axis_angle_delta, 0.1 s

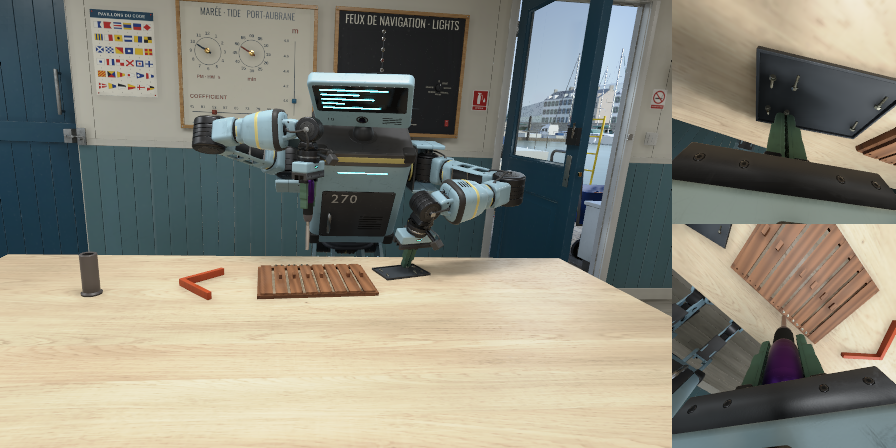R 404 -194 962, 0 0 -100, 87 -50 0, 34. L 389 115 778, -36 -10 -93, 28 -96 -1, 2. Base. Camera 1620 -242 1194, -97 11 -23, 10 99 4

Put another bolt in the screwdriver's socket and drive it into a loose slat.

right position: 0.0 0.2 0.1; rotation: 0.02 0.00 1.00 0.2; gripper: 0.0
left position: 0.0 0.0 0.1; rotation: -0.80 0.59 -0.11 0.1; gripper: 0.0
